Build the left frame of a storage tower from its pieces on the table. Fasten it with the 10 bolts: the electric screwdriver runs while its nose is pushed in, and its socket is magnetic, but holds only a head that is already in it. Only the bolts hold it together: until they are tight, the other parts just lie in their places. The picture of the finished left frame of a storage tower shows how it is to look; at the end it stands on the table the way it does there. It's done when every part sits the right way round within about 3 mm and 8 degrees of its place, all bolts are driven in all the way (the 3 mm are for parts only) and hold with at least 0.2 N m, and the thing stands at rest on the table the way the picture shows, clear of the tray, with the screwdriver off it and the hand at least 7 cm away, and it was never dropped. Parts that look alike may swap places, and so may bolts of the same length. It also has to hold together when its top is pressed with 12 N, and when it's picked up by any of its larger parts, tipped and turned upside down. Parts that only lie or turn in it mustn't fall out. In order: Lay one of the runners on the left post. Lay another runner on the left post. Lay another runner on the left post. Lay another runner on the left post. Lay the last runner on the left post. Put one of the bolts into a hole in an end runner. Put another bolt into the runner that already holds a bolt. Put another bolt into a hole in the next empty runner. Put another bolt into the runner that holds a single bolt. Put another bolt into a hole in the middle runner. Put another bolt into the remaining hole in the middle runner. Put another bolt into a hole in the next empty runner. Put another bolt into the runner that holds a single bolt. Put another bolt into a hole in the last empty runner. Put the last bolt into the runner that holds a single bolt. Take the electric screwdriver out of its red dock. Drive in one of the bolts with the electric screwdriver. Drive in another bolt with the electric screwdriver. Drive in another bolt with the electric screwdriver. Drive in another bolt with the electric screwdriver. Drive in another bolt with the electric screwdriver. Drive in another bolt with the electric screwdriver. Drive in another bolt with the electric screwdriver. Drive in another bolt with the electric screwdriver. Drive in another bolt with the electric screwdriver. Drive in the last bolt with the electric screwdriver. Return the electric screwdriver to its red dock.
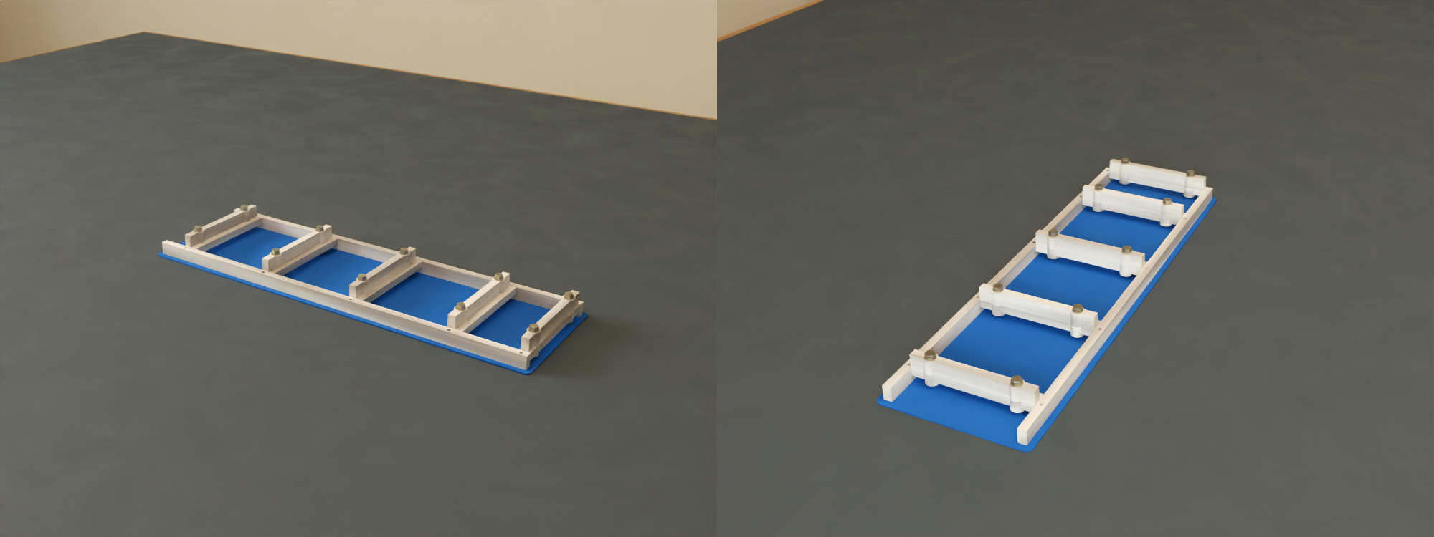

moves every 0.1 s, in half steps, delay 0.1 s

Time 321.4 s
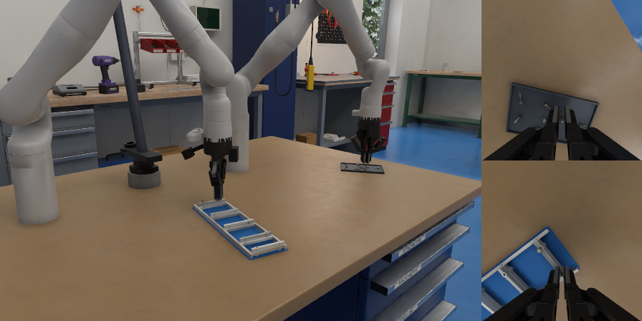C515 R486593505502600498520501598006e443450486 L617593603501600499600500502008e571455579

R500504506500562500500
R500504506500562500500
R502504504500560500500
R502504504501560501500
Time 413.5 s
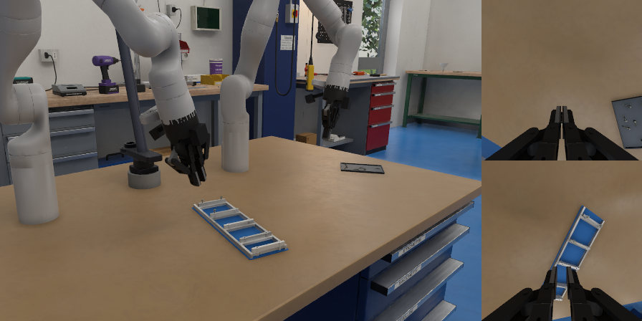C515 R479569466524595520551470580014e404436445 L571565568482597483554524581002e532431582

R549494524501466482500 L457494435479552499500
R550494520499468480500 L458492436477552498500
R550494523498468482500 L460492435477552498500
R553494520497468480500 L460494432476550496500
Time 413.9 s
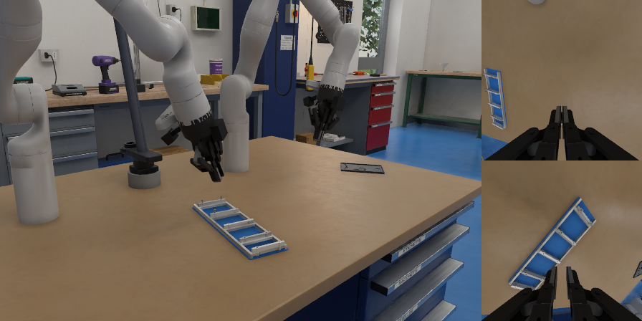C515 R489568471531591526526465590014e408441438 L562563554475594477580533549002e530430583

R552496521498468479500e519532457 L460498432474550495500
R550496520498470479500 L463500432474550495500
R546496518497470480500 L468504429473550494500
R547494520495470479500 L474506423471548492500
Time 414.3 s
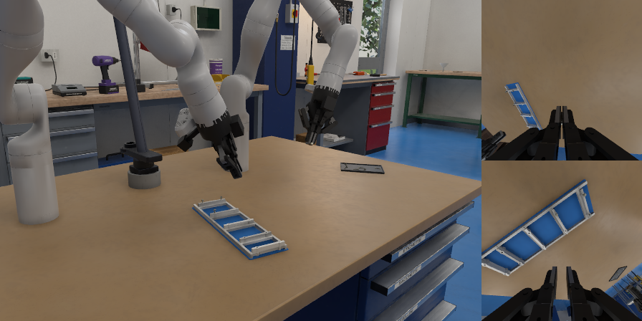C515 R500567475537587532499466594014e412447431 L554563539469591471593535509002e531431583

R549496521494470478500 L478508421471548492500
R552496521495470476500 L481512421473548491500e537518475
R552494524495472476500 L483516418471546490500
R550492520494472478500 L485520417469546490500
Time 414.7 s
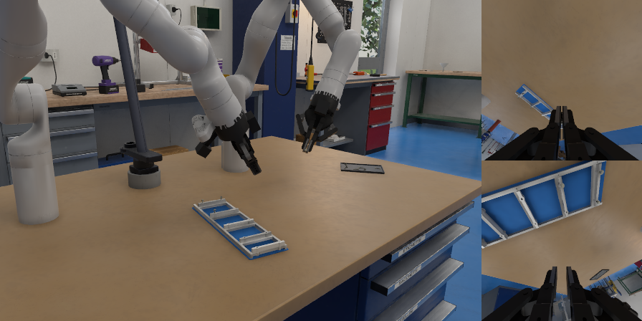C515 R511566479543582538473472592014e417454424 L548565522463586466591527469002e538434579

R547492523494472478500 L488522420469544490500
R547494520492474476500 L489520427471540490500
R547496523492474476500 L490516435474534492500
R547498523492476476500 L494514448479528494500
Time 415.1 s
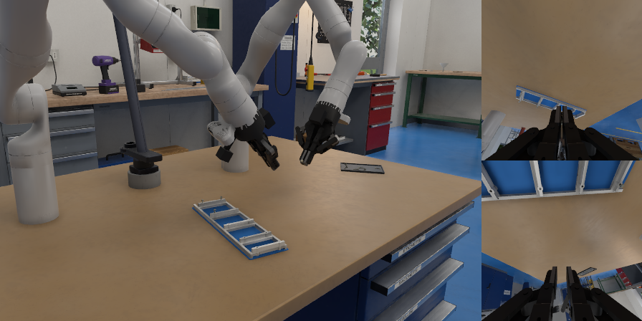C515 R522565483548577542450484585014e422461420 L545569506457582461577511437002e549440574

R544504520492478479500 L496510461483520492500
R542506520495482482500 L498508473489514495500
R537510522497488486500 L499506483491508497500
R530514520495492490500 L500502492
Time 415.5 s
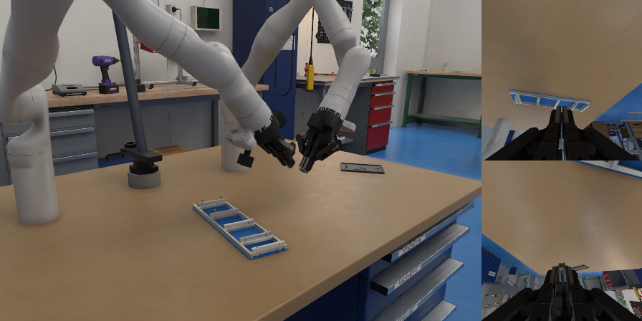C515 R531566487552571546437496577014e429470416 L544571498455579459567500426002e555444571

R525514518498494493500
R517516511498498496500
R512516511
R509510511
